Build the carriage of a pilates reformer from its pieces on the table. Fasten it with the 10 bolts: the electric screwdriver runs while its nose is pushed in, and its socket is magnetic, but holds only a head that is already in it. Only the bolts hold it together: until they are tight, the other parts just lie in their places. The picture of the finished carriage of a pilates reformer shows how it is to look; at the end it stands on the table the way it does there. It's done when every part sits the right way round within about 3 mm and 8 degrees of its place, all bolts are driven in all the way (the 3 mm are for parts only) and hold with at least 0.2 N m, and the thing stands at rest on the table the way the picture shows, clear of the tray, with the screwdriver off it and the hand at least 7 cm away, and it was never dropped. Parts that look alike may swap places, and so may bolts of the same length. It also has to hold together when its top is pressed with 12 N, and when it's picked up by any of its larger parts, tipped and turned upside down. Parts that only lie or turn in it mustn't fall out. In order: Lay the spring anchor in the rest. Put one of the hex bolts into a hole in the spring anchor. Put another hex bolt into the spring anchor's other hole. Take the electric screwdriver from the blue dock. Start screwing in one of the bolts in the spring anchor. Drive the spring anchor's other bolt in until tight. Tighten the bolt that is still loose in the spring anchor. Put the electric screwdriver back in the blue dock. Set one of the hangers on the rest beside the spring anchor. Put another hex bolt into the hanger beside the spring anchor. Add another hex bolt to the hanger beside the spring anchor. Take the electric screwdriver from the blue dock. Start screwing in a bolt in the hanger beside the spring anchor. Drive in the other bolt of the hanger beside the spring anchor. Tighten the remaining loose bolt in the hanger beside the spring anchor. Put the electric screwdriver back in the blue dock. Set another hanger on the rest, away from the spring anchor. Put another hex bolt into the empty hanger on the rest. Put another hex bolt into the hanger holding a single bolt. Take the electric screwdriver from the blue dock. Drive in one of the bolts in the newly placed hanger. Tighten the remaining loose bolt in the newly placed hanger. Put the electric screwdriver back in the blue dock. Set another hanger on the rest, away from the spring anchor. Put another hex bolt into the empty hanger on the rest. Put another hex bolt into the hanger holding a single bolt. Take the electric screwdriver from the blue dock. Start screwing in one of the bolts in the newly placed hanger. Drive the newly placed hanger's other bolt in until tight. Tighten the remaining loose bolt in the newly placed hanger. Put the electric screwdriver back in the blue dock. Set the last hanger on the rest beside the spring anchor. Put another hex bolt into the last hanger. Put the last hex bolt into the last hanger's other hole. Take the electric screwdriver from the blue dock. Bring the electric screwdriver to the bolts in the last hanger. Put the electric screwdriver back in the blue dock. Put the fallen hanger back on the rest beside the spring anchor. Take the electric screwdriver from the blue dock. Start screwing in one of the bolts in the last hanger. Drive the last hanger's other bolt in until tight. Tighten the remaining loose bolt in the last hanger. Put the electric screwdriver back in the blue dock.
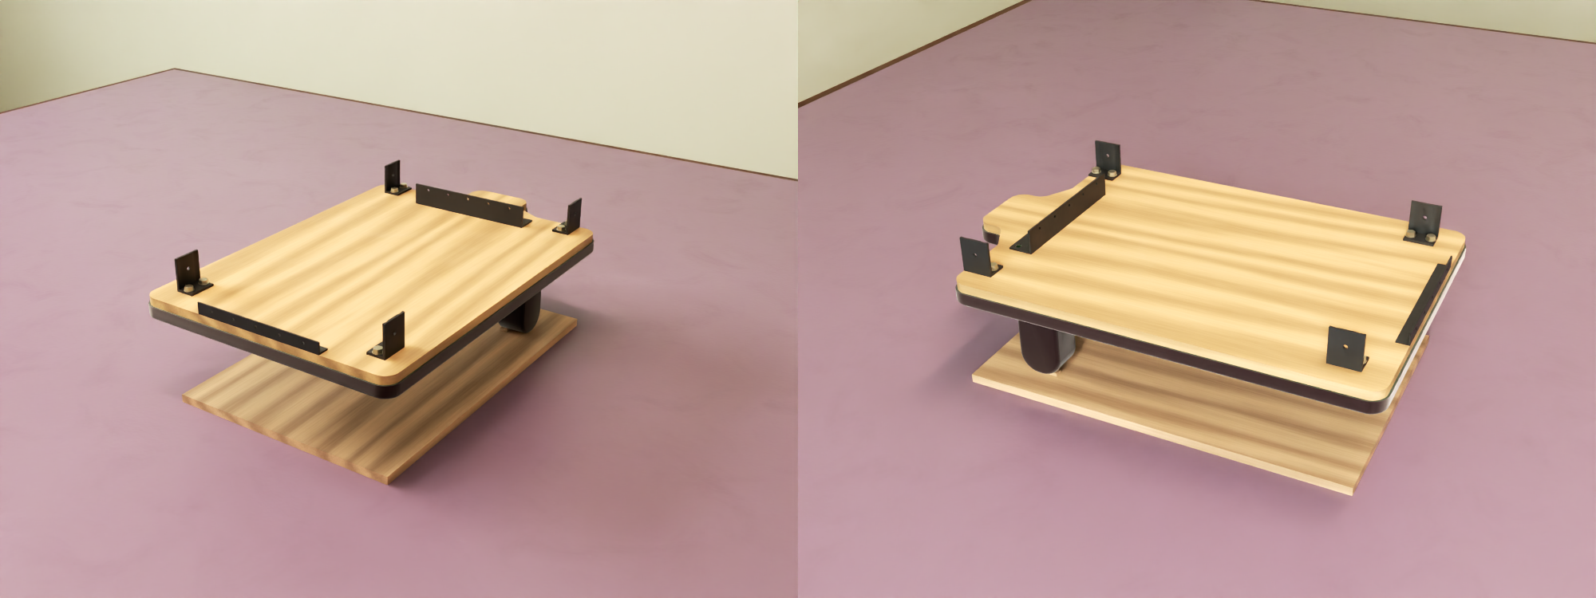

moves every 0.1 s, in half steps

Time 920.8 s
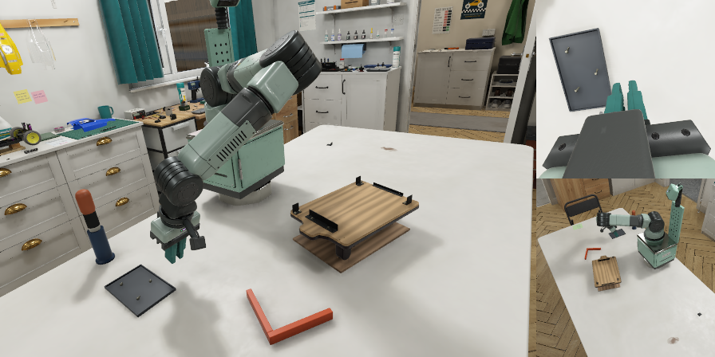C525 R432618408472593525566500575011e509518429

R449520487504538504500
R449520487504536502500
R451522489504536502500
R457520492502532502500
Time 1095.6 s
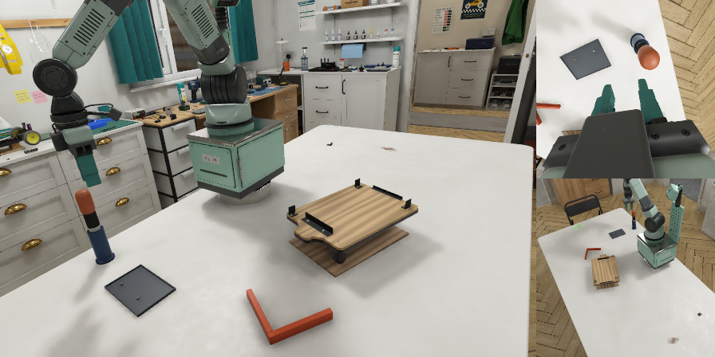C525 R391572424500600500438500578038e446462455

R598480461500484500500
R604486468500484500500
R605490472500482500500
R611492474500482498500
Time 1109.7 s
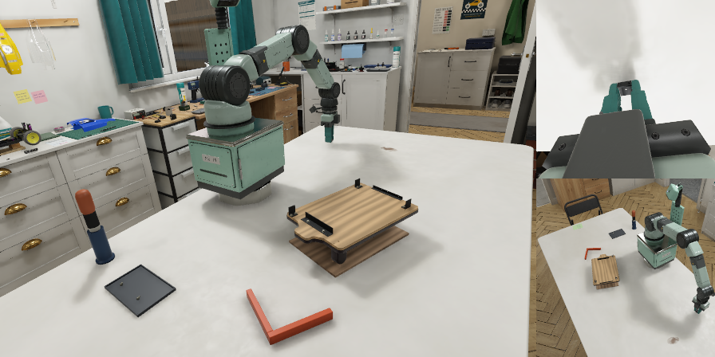C525 R562623617499600501454500411019e521511575

R484462418508470519500
R482470412508468521500
R484474412506468523500
R486474416504468522500
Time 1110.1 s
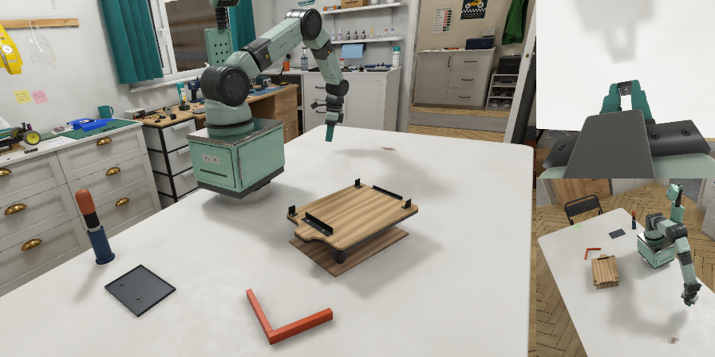C525 R559617601486599504473500404019e530498559

R488476414504468520500
R488478412502468520500
R488480414500468522500
R490480415500468522500
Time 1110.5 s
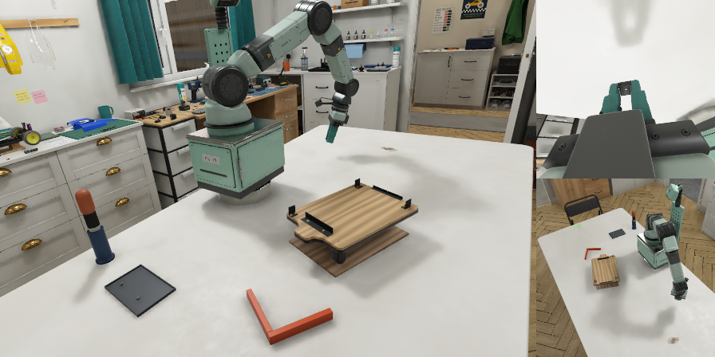C525 R555612581469595500499500400019e536494545

R490482415498468522500
R488484414496468522500
R486486414496468522500
R486486414496468522500
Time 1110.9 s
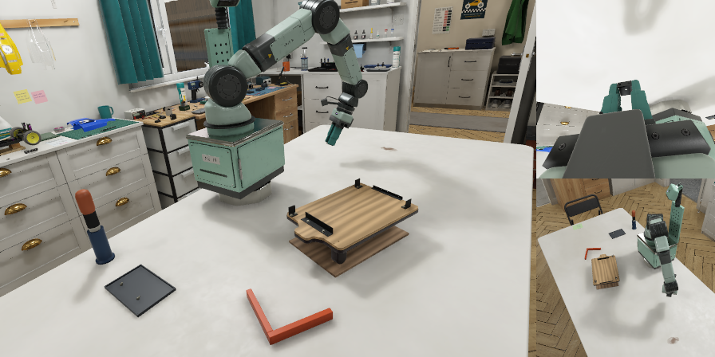C525 R553609563456589490522500402019e540493536

R488486412494468522500
R488488412492468519500
R488490412490468519500
R488490410488468519500
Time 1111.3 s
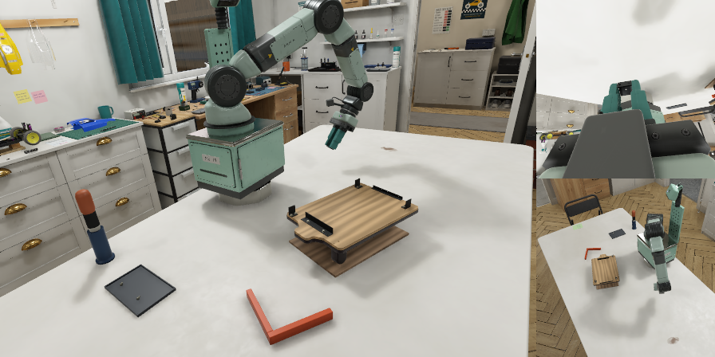C525 R550606544447581474544500410019e542493530

R488492414488468519500
R488492420488468517500
R488492418486468517500
R490492419487468515500
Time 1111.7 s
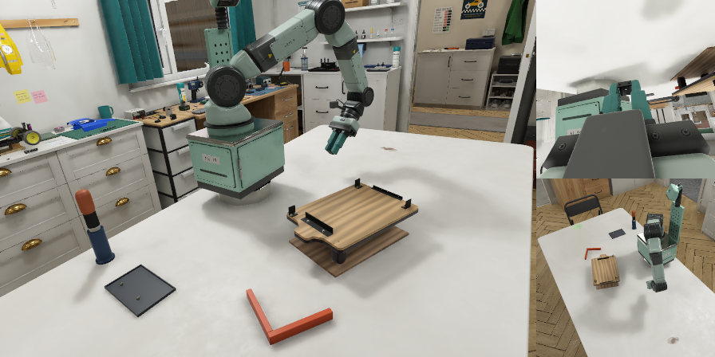C525 R547604527446571455564500423019e543494528

R488492418485468515500
R488492418485468515500
R488494420485468515500
R488494418483468512500
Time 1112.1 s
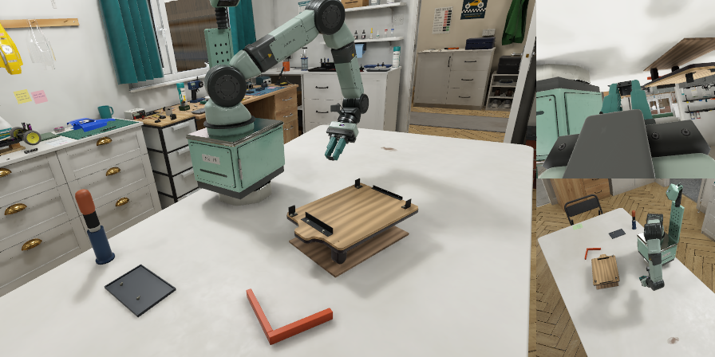C525 R544603510451560436580500440019e543494529

R486494416481468510500
R486494416481468510500
R486494418481468510500
R487494422481468508500e495510528
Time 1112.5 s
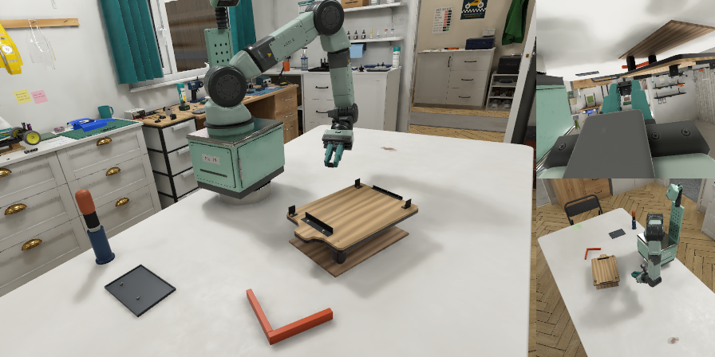C525 R541602494462548421590500457019e543495531

R489496425481468506500
R488498420479468506500
R488498418480468504500
R487496422480468502500
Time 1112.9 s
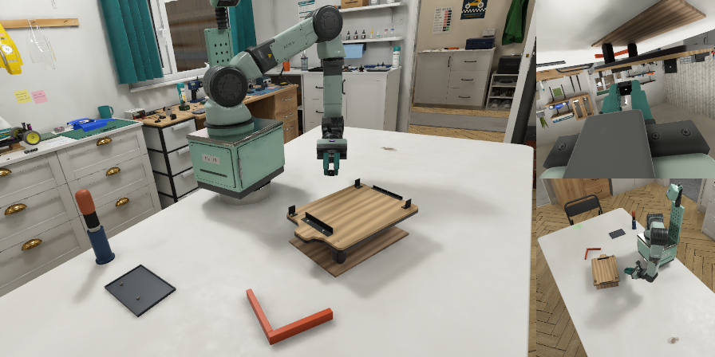C525 R538601477480534408598500479019e543500537

R487496424480468502500
R487498422480466502500
R488500420480468500500
R486502420478468498500
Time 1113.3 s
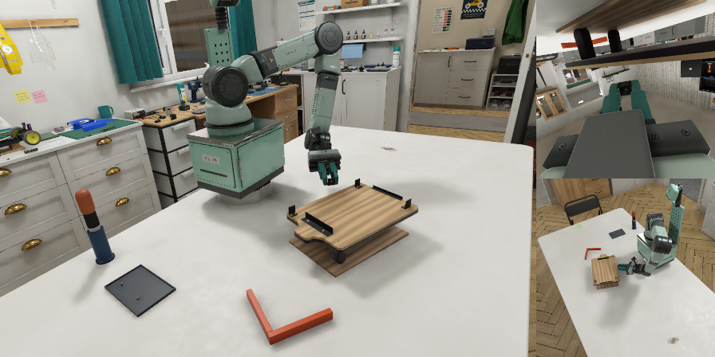C525 R536601461502520402600500502019e545512544

R485504424480468496500
R485508428482470496500
R488512441486476497500
R492514457488484497500
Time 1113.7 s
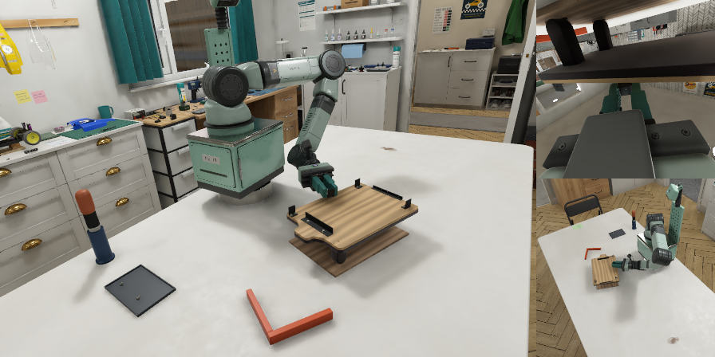C525 R533602446523507403597500523019e547534545

R495512473494490497500
hold
hold
R500500500
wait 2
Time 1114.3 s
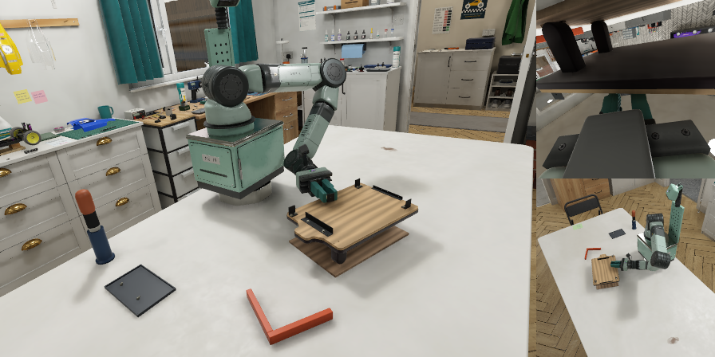C525 R532604443527504404596500527019e548541544

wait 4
R500502500498500500500
R498508502
R498512504498500500500
R498510502
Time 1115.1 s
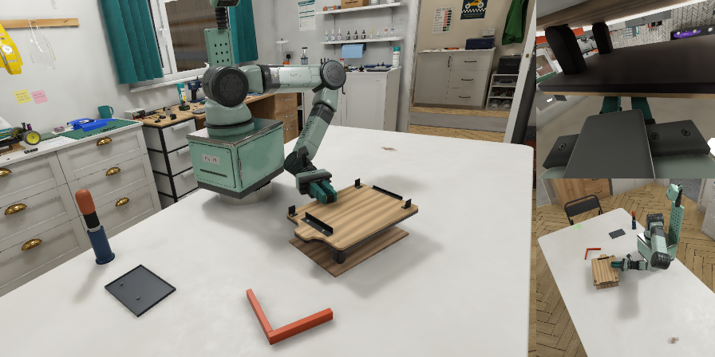C525 R531605443527503404596500527019e548543544

R500506500
hold
R500500500500500500514
R500500500500500500513
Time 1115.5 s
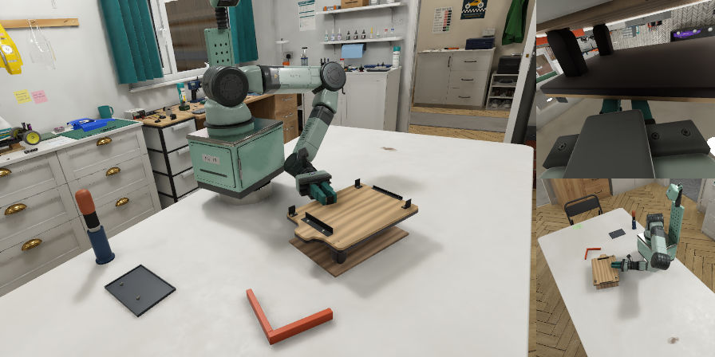C525 R531606443527503404596500527019e547544544

hold
hold
R500498502
R497492506
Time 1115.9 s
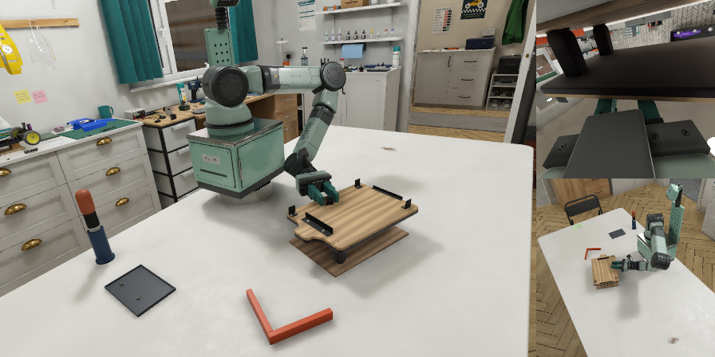C525 R531606443527503404596500527032e547544544

R497488506
R498492504
hold
hold
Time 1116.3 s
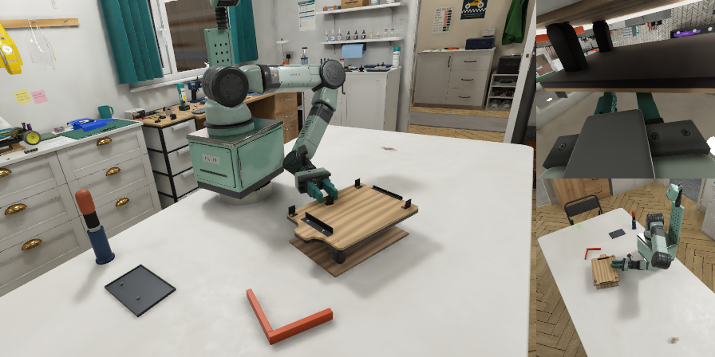C525 R531604444527503404596500527032e547542545

hold
Re518482462
hold
hold
hold
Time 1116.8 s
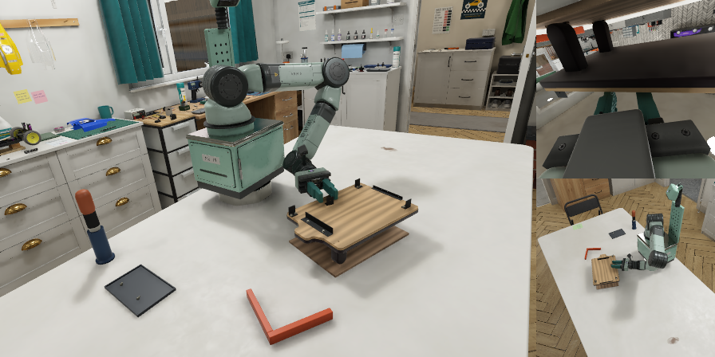C525 R531604444527503404596500527032e549540540

hold
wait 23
R500488504502506500500
R499470510506514501500
R499466512512522501500
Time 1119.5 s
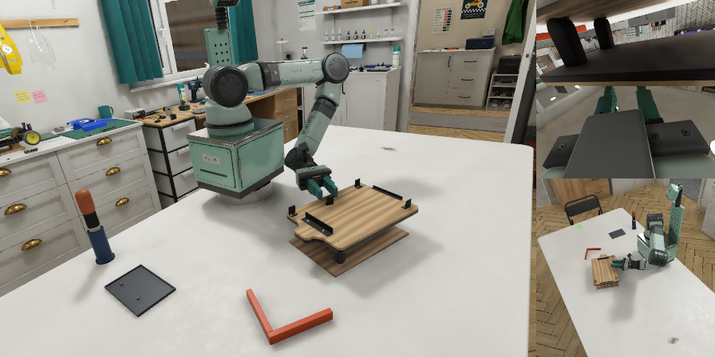C525 R531603445524504403597500524032e550534540

R497470508516530504500
R497480506516534504500
R498484504516534502500
R500488502516534500500
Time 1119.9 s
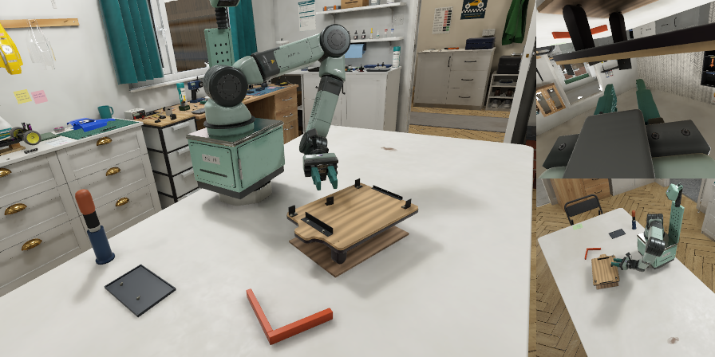C525 R530597446500516401600500500032e549513533

R500492502518536498500
R500494502518536498500
R500494500516534498500
R500496500516534496500
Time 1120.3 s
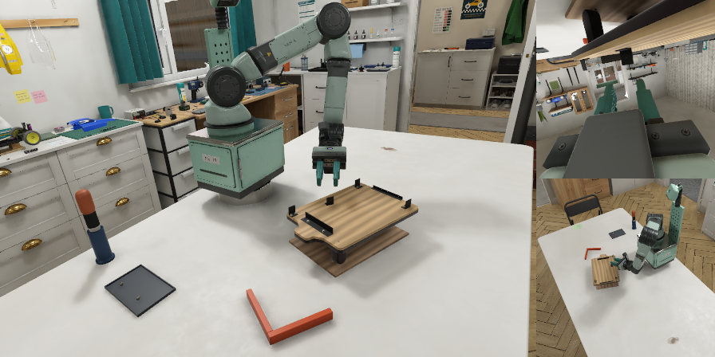C525 R530595447478528406597500477032e547499522

R500498500517534494500
R500498498515536493500
R500498500515536493500
R500498500515534491500
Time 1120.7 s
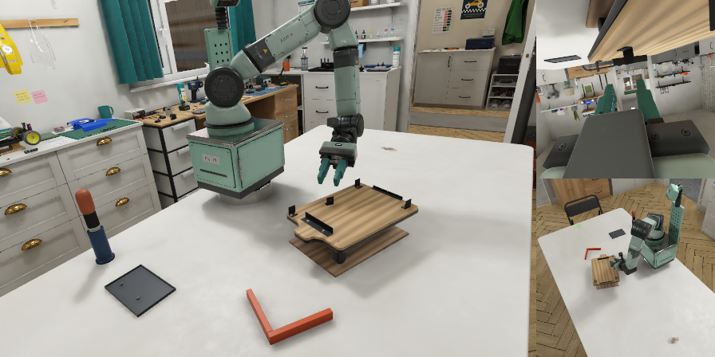C525 R530595447455540420587500451032e544492510

R500500500515534491500
R500502498513534491500
R500502498513536489500
R500500500513536487500
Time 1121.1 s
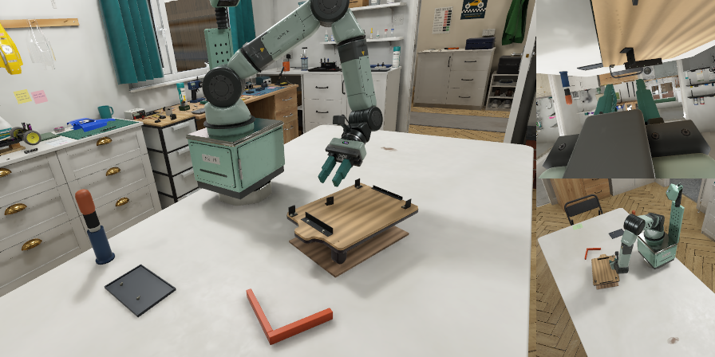C525 R531595447440551439572500430032e542488499

R500500500511534487500
R500500498509534487500
R498502498509534487500
R498502498509536485500
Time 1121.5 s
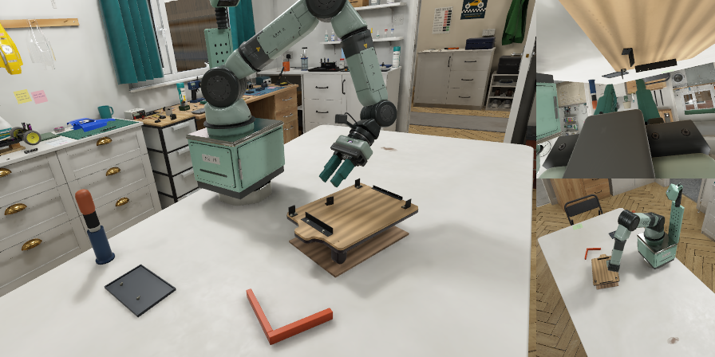C525 R531595447433562459552500415032e539486489

R500502498509536485500
R500502498508536485500
R500504500506534484500
R500504498506534482500
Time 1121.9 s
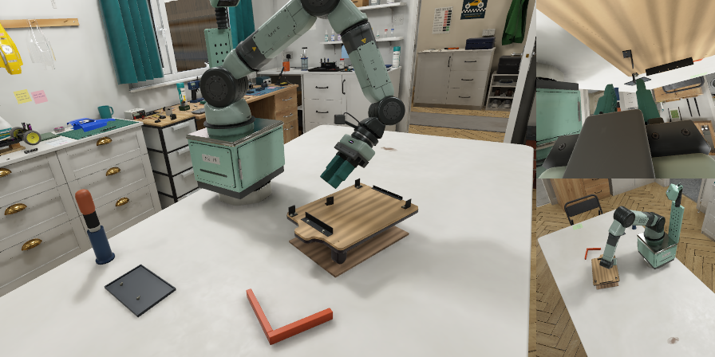C525 R530595446432570477532500405032e535484481

R500504498504534482500
R500504498504536484500
R502504498502534484500
R500504498502534482500
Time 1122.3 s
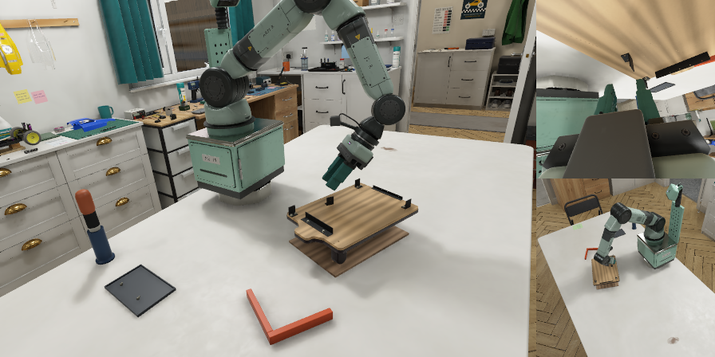C525 R531596446439579498504500400032e530482474

R498504498500534482500
R498504498500536482500
R500504498498534484500
R500504498498534484500
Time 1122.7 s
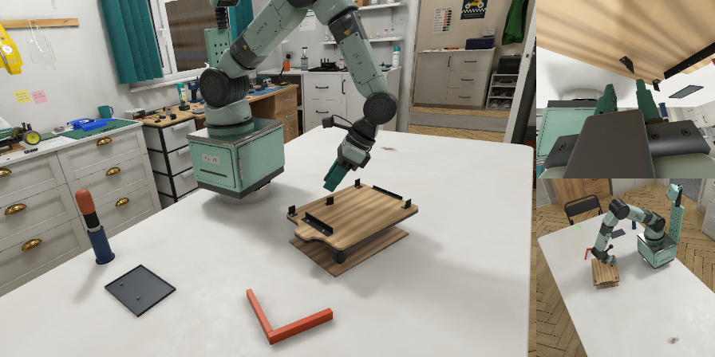C525 R531597445451586511479500402032e525479469

R500504498496534484500
R502506498494534483500
R500506498493534485500
R500506498493536485500
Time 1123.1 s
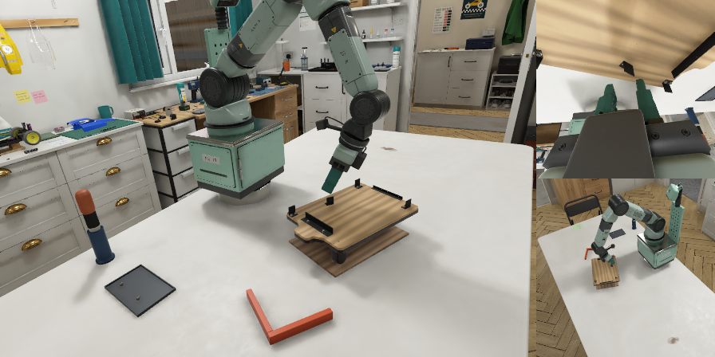C525 R531598445465592518455500411032e520476466

R500504498491534485500
R502504496489534485500
R500506496489534485500
R500508498489534487500
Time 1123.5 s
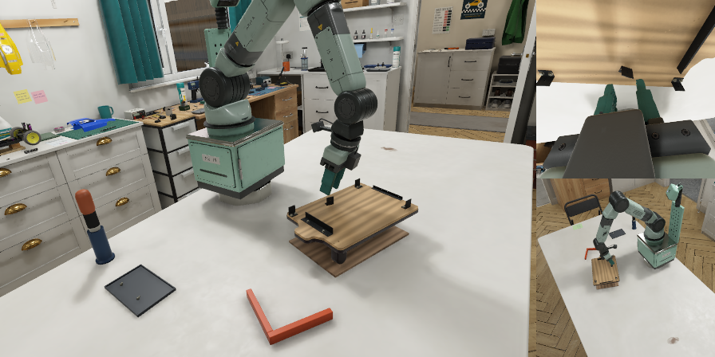C525 R531599445478596518436500423032e516473465

R500508498489534489500
R500508498487536489500
R500508498487534489500
R502508498487534491500
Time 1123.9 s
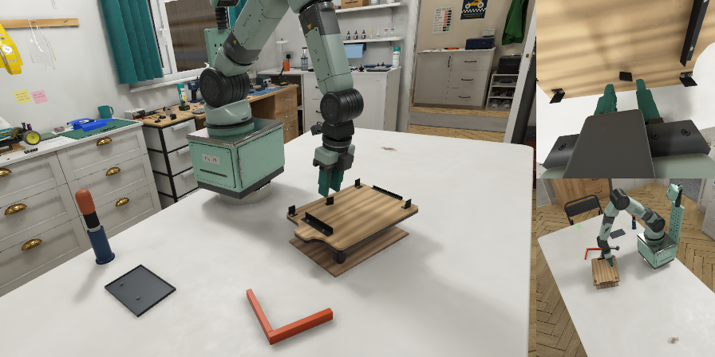C525 R531601444491599513417500444032e513470466

R500510498487534491500
R500510498485532492500
R500510498486528495500
R500510498488524495500
